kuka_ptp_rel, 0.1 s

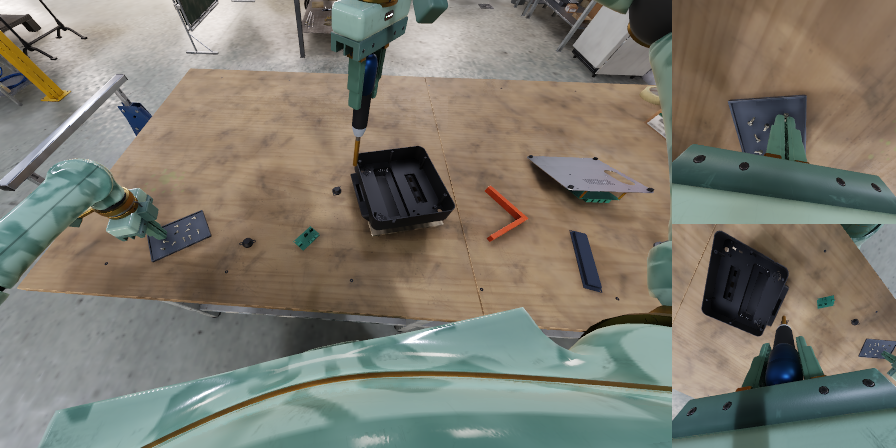R joints 118 29 -91 89 146 -120 64, 519 -130 325, 1 1 -100, -62 79 0, 34. L joints 53 51 -49 81 95 -105 -34, 519 391 15, 0 0 -100, 100 4 0, 2. Torso joints 280. Base. Head -11 59. Camera 156 -13 539, 50 -10 -86, -19 -98 0

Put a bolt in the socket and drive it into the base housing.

R: PTP_REL {A1 -0.08, A2 -0.14, A3 0.01, A4 -0.18, A5 -0.09, A6 0.03, A7 -0.05}
R: GRIP(0.4)
L: PTP_REL {A1 0.18, A2 -0.06, A3 -0.02, A4 -0.07, A5 0.12, A6 -0.19, A7 0.07}
L: GRIP(0.0)
